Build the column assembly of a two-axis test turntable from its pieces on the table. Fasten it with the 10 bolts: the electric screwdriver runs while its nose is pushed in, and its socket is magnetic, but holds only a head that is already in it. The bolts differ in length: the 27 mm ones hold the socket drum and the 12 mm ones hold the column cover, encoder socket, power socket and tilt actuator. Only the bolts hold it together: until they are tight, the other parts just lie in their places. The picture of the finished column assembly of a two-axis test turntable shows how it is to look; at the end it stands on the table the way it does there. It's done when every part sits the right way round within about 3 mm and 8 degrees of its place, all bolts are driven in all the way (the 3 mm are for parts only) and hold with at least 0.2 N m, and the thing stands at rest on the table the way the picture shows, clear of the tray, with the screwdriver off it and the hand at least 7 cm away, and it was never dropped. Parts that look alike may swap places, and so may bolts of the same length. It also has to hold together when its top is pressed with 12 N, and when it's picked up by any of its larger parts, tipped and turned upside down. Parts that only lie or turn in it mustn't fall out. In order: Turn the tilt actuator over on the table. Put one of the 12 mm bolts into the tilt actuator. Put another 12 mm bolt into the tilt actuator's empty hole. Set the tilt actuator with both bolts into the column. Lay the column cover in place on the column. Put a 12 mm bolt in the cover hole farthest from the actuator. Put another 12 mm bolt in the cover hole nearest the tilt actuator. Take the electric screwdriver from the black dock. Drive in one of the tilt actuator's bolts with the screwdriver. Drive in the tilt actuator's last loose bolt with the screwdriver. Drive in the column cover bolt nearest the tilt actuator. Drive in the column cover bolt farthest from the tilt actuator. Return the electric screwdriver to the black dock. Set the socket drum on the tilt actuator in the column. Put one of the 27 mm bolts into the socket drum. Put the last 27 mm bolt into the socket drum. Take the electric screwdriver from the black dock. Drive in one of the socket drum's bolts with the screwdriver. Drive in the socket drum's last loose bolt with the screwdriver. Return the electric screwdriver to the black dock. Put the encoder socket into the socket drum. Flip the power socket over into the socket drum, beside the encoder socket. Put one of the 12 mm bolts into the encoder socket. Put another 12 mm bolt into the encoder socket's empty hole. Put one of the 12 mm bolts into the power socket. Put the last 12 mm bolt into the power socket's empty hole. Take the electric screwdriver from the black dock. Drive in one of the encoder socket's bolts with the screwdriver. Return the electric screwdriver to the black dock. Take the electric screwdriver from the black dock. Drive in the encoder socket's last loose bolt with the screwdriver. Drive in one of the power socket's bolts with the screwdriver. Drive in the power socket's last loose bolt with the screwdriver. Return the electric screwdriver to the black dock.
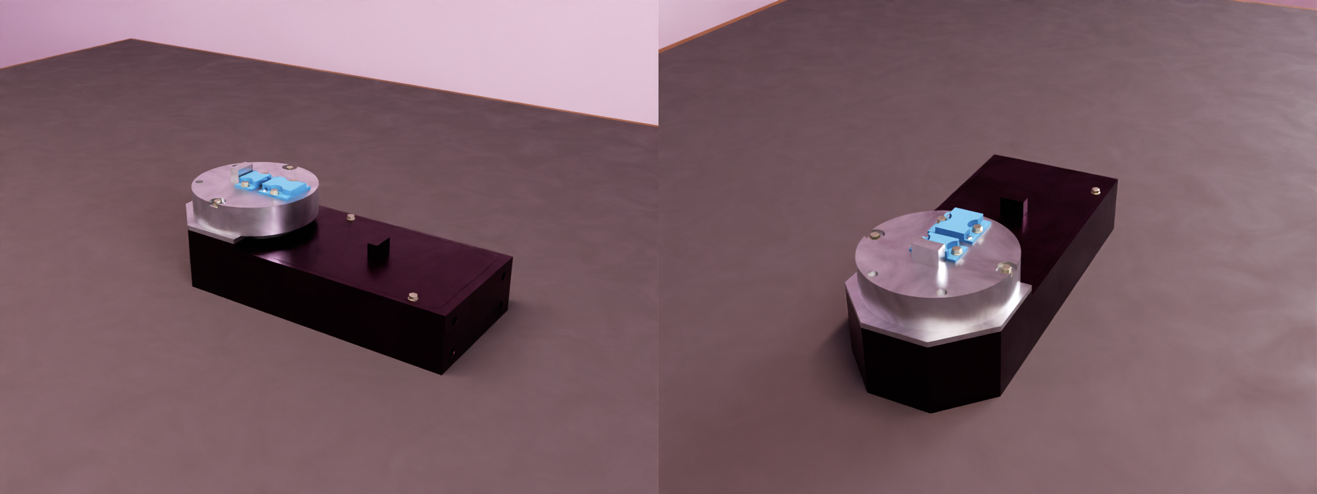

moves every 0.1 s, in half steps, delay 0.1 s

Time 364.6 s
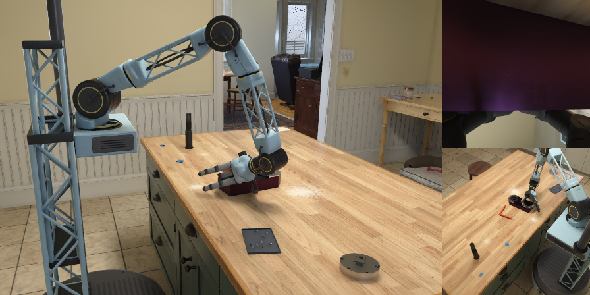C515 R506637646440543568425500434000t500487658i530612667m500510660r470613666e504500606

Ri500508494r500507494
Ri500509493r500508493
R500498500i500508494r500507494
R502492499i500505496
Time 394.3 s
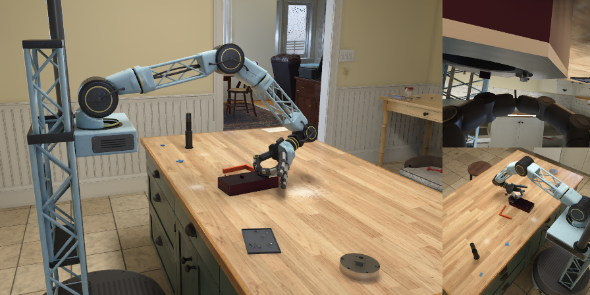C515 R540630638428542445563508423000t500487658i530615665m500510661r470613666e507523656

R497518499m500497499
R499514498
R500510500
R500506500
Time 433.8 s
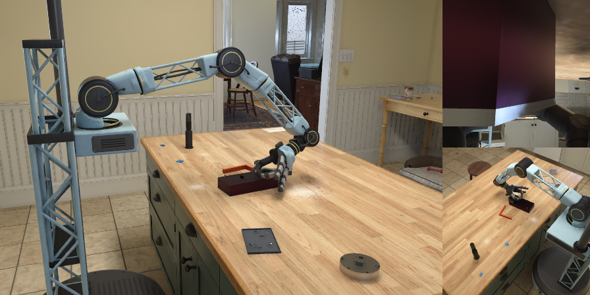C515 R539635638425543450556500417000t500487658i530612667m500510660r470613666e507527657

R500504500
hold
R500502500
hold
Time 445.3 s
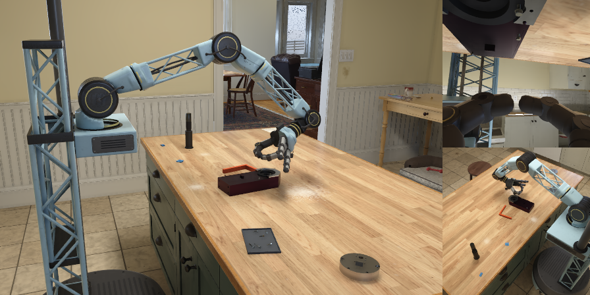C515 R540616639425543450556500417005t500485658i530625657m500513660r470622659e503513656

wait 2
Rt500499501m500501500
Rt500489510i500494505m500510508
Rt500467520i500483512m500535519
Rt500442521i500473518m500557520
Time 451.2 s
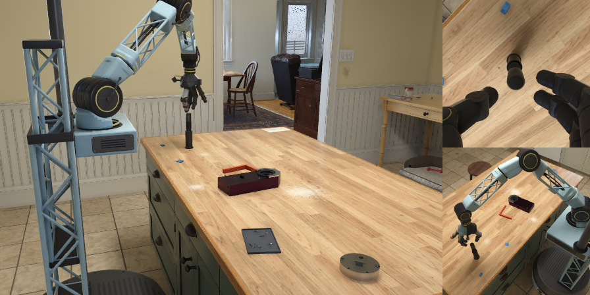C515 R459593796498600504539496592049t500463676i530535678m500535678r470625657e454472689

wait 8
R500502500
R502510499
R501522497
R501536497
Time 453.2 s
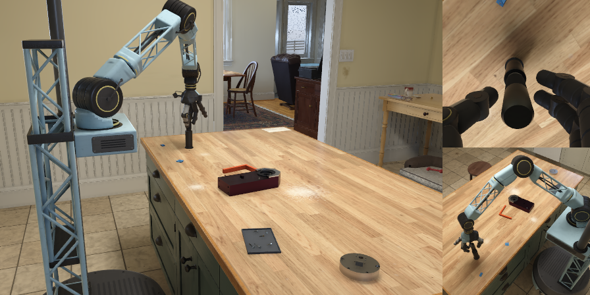C515 R460614796498600504539497592049t500463676i530535678m500535678r470625657e457482696

hold
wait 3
Rt500502500i500498500m500497500
Rt500505500i500495500m500495500
Rm500495500
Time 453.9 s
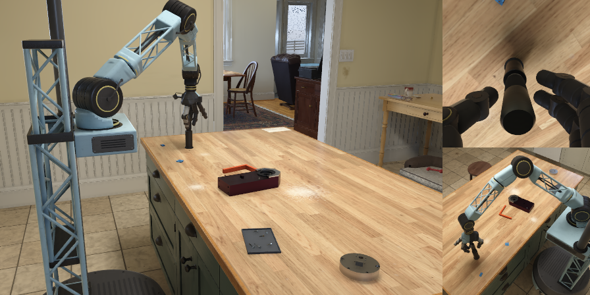C515 R460616796498600505539496592048t500463676i530535678m500534678r470625657e457482696

Rt500505500i500495500m500495500
Rt500505500i500495500m500495500
Rt500505500i500495500m500495500
Rt500505500i500495500m500495500
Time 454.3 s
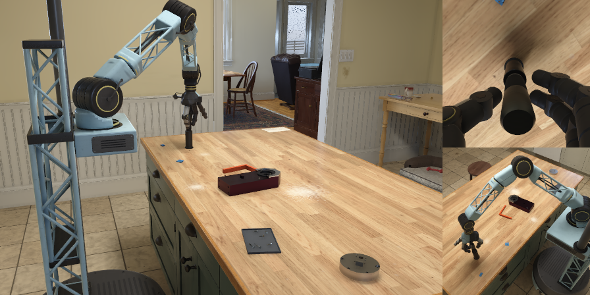C515 R460616796498600505539496592036t500469676i530529678m500528678r470625657e457482696

Rt500505500i500495500m500495500
Rt500505500i500495500m500495500
Rt500505500i500495500m500495500
Rt500505500i500495500m500495500
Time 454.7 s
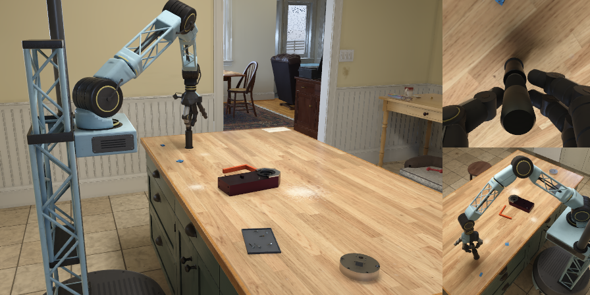C515 R460616796498600505539496592025t500474676i530523678m500522678r470625657e457482696

Rt500499500i500495500m500495500
Rt500499500i500495500m500499500
Ri500495500
Ri500495500
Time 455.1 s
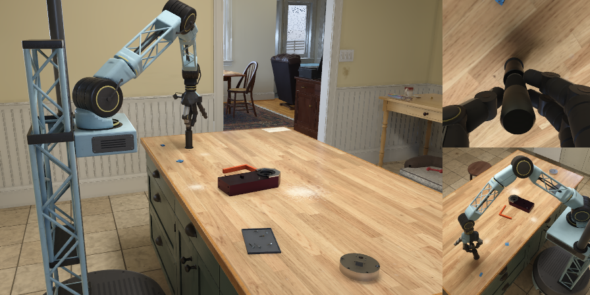C515 R460615796498600505539496592023t500474676i530517678m500520679r470625657e457482696

Ri500495500
Rt500502500i500499500m500498500
Rt500510497i500494498m500492498r500498502
Rt500517494i500489495m500486495r500494505
Rt500522491i500484493m500483493r500492506
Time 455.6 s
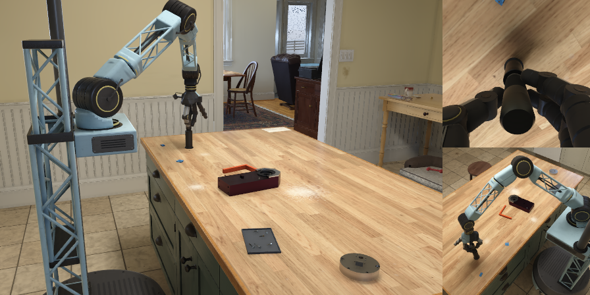C515 R460615796498600505539496592020t500475676i530514678m500519679r470624658e457482696

Rm500483493r500492506
Rt500521491i500484493m500482493r500492506
Rr500492505
Rt500520492r500492505
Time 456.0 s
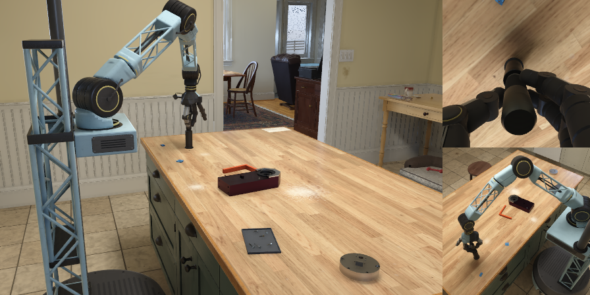C515 R460616796498600505539496592018t500477675i530513678m500518678r470614665e457482696

Rr500492505
R499492498r500492505
R499482498r500492505
R499466498r500492504
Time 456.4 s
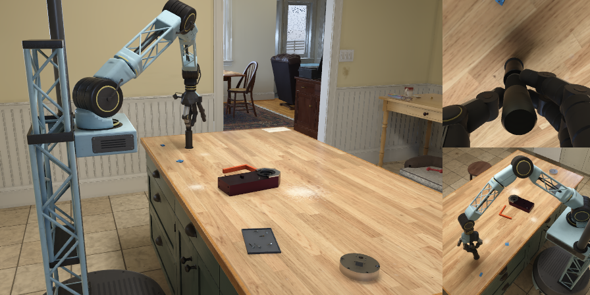C515 R459615796498600505539497592018t500477675i530513678m500518678r470604671e457482696

R500452500r500493504
R502442499r500494503
R502436499
R502430499
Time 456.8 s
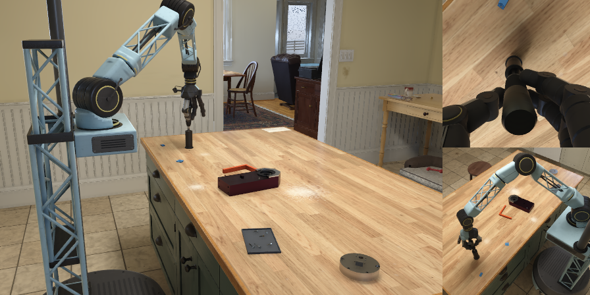C515 R460605796498600505539496592018t500477675i530513678m500518678r470596676e456478693

R499428498
R499436498e495478480
R500446500
R500462500
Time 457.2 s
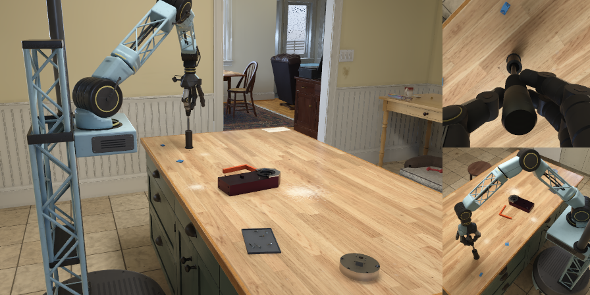C515 R459591795498600505539496592018t500477675i530513678m500518678r470595676e454472689

R498472501
R497486499
R500494500
hold
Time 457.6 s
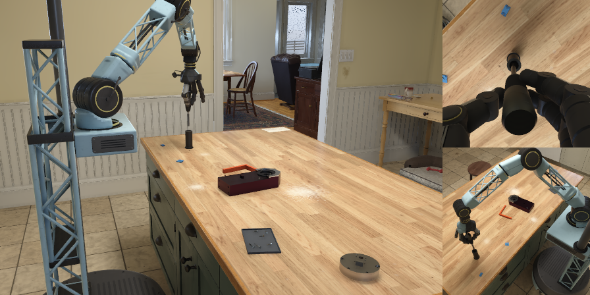C515 R459587796498600505539496592018t500477675i530513678m500518678r470595676e453470687

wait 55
Rt500519493
hold
hold
hold
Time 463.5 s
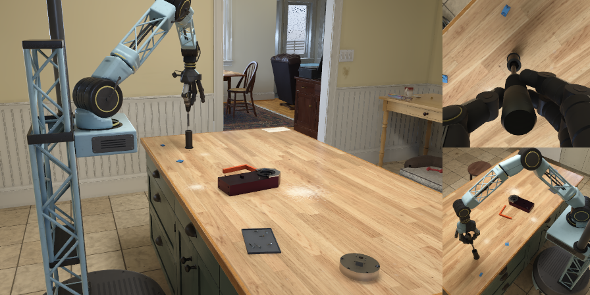C515 R459587796498600505539496592018t500477676i530513678m500518678r470595676e453470687

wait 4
R501498494
R506496487500502500500
R515494474500504500500
R526494458500508500500
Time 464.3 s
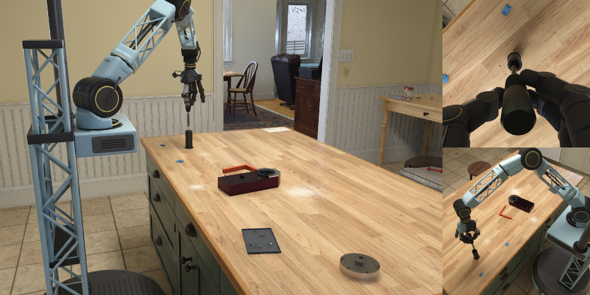C515 R460587795498600504540497592018t500477676i530513678m500518678r470595676e453469686

R536496440500510500500
R545502425500514500500
R552504416500516500500
R554506413500516500500e514472439
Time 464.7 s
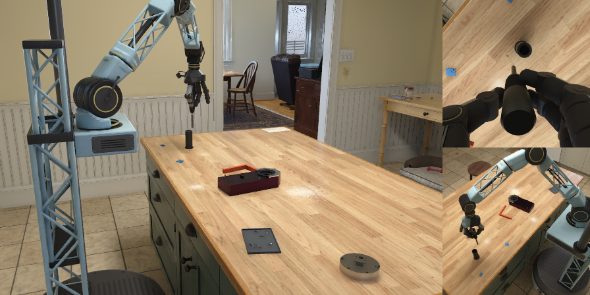C515 R467587783499600505546496589018t500477676i530513678m500518678r470595676e454464678

R554504413500516500500
R556506411501516502500
R557508413500516500500
R557510413498516501500m500482492
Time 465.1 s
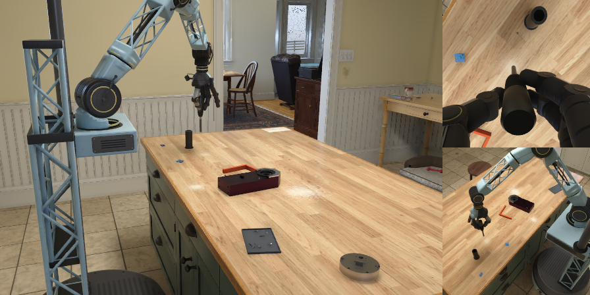C515 R478588765500600506556495582018t500477676i530513678m500518678r470595676e456458665

R555510414498516501500
R557510413500516500500
R556508411500514500500m500482493
R554508413498514501500
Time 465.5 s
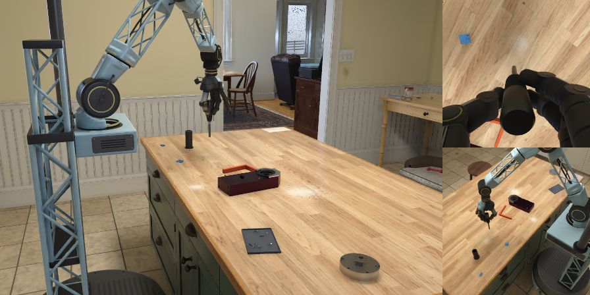C515 R490591747500600506566495575018t500477676i530512677m500518678r470595676e456454655

R552506414497516499500t500520492e507488454
R552504416499516498500
R551504415500516500500
R555506414500516500500
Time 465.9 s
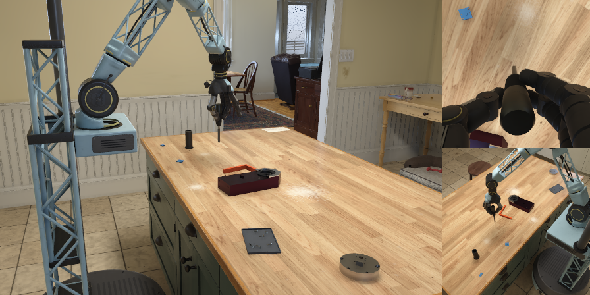C515 R502593729501600505574496568018t500477676i530512677m500518678r470595676e458451645

R554506413500516500500
R554506413500516500500
R554506413500516500500
R555508414499516498500
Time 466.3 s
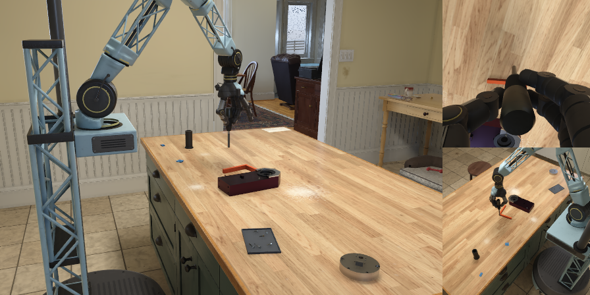C515 R513594710502600506581495558018t500477676i530512677m500518678r470595676e458450637

R557508413499516498500
R554506413500516500500
R553506411500516500500e511504458
R555504410499516498500
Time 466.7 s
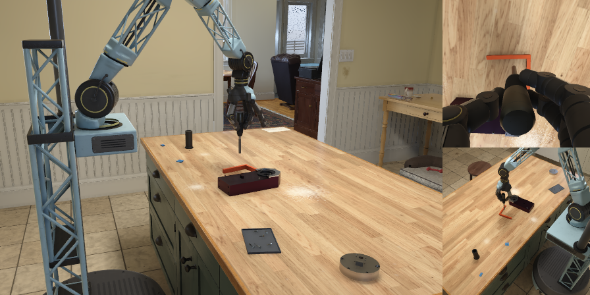C515 R525596692503600505587495548017t500477676i530512677m500518678r470595676e460450629

R556504411499516498500
R557506413500516500500
R555506417500516500500
R550504425499514498500
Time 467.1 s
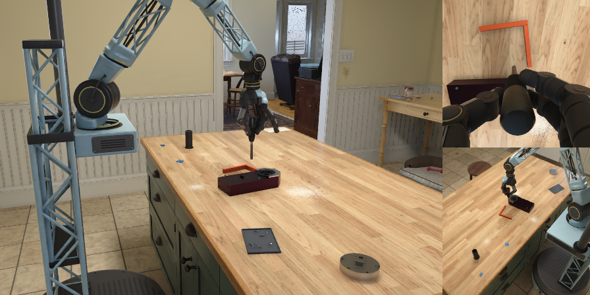C515 R536597673503600505592495538017t500477676i530512677m500518678r470595676e463451621

R537502442499510498500
R526502458500508500500
R516502473
R504500488
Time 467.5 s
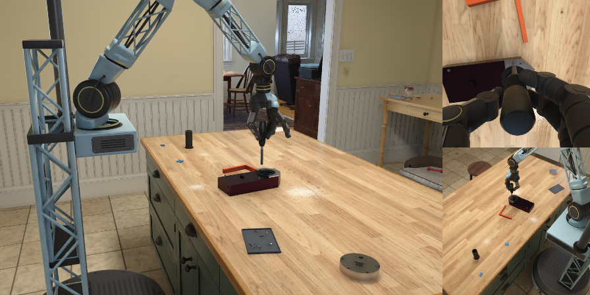C515 R545599660504600505595495530017t500477676i530512677m500518678r470595676e466453616

R499498498
hold
hold
hold
hold
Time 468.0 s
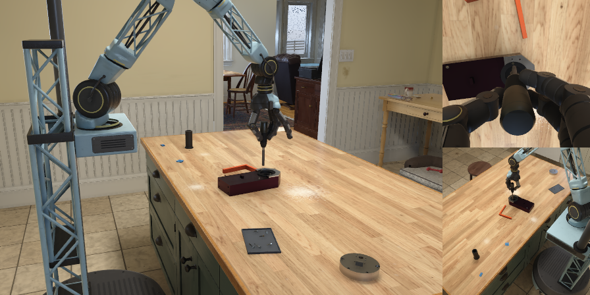C515 R546599659504600504595495529017t500477676i530512677m500518678r470595676e466453616

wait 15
R500500500
R498504501
R498508504
R496512505
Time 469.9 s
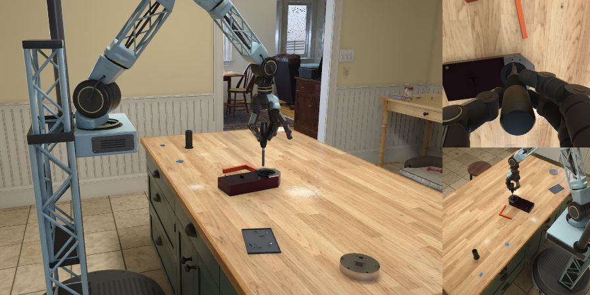C515 R546600659504600504595495529017t500477676i530512677m500518678r470595676e466453616

R495514503
R497512502
R498506501
hold
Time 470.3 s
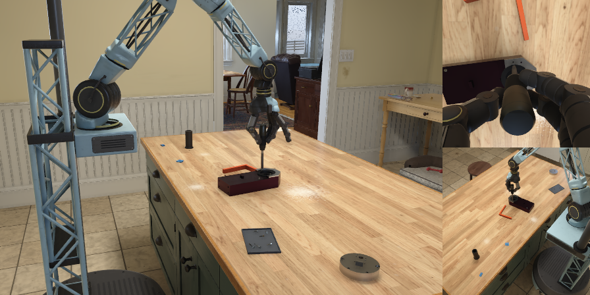C515 R545602660504600504595495530017t500477676i530512677m500518678r470595676e468454617

hold
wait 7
R500502500
R500506500
R500508500
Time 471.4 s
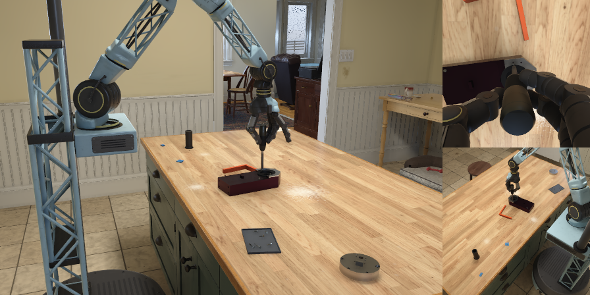C515 R545603660504600504595495529017t500477676i530512677m500518678r470595676e468454617

hold
R500508500
hold
hold
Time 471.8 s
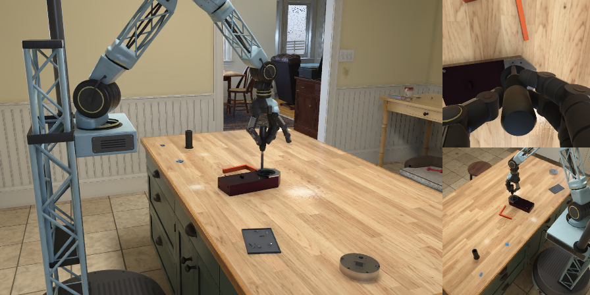C515 R545603660504600505595495529017t500477675i530512677m500518678r470595676e468455617

R497506499
R497506499
hold
hold
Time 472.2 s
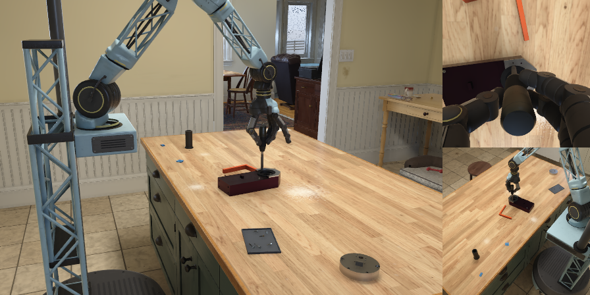C515 R545604660504600505595495529017t500477675i530512677m500518678r470595676e468455617

R500506500
R499508498
hold
hold
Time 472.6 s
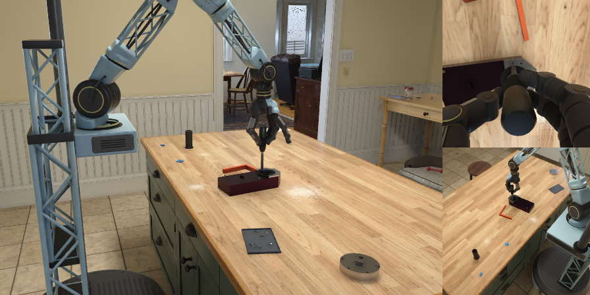C515 R545604660504600505595495529017t500477675i530512677m500518678r470595676e469455617

hold
R500508500
hold
hold
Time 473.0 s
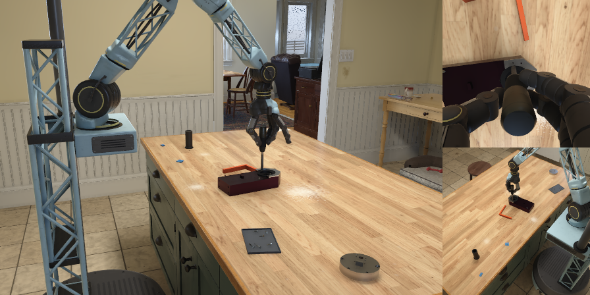C515 R545604660504600505595495529017t500477675i530512677m500518678r470595676e469455617

hold
hold
R497508499
hold
